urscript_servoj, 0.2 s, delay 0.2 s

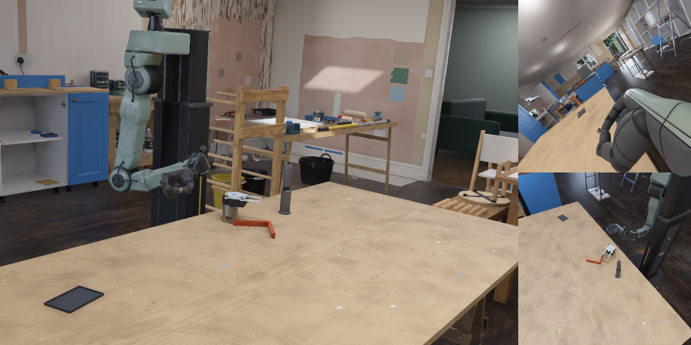R joints -108 -16 130 -77 -92 146, 222 371 115, 48 83 -28, 87 -50 0, 0, tips 22 47 128, 25 64 131, 9 54 76, -14 52 67. Torso joints 505. Base. Camera 1487 1710 615, -76 -61 -22, -63 77 7
servoj([-1.8852, -0.2859, 2.2708, -1.3358, -1.6025, 2.5435])
rq_move(255)
set_thumb([0.022, 0.047, 0.128])
set_index([0.025, 0.064, 0.131])
set_middle([0.009, 0.054, 0.076])
set_ring([-0.014, 0.052, 0.067])
set_torso([0.505])
set_base([0.000, 0.000, 0.0000])

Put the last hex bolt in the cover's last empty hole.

servoj([-1.8826, -0.2865, 2.2712, -1.3342, -1.6000, 2.5433])
rq_move(254)
set_thumb([0.023, 0.053, 0.125])
set_index([0.026, 0.058, 0.128])
set_middle([0.009, 0.053, 0.076])
set_ring([-0.014, 0.052, 0.068])
set_base([-0.099, 0.000, 0.0008])
